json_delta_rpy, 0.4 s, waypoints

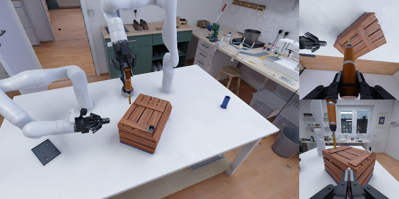R 416 -221 184, 0 99 -15, 100 0 0, 2. L 350 -67 410, 47 7 -88, -14 99 0, 31. Camera 1016 -216 807, -71 29 -64, 36 93 3

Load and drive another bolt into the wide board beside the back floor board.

{"right": {"position": {"x": -0.2, "y": 0.0, "z": -0.1}, "rotation": {"roll": 0.1, "pitch": 0.0, "yaw": 0.0}, "grip": 0.02}, "left": {"position": {"x": 47.2, "y": -80.4, "z": 9.1}, "grip": 0.01}}
